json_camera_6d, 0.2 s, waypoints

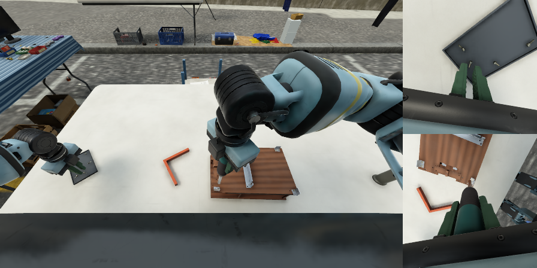R 61 74 376, 1 61 79, 51 68 -53, 33. L -514 152 611, 0 63 78, 15 -77 62, 11. Base. Camera 613, 0 -62 -78
{"right": {"position": [0.061, 0.074, 0.376], "rotation": [0.861, -0.405, 0.307, 0.509, 0.677, -0.532], "gripper": 0.033}, "left": {"position": [-0.514, 0.152, 0.611], "rotation": [-0.989, -0.119, 0.092, 0.150, -0.768, 0.623], "gripper": 0.011}, "base": [0.000, 0.000, 0.000]}

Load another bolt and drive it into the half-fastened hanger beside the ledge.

{"right": {"position": [0.060, 0.074, 0.375], "rotation": [0.861, -0.406, 0.307, 0.509, 0.677, -0.532], "gripper": 0.000}, "left": {"position": [-0.514, 0.152, 0.611], "rotation": [-0.989, -0.119, 0.092, 0.150, -0.768, 0.623], "gripper": 0.011}, "base": [0.000, 0.000, 0.000]}
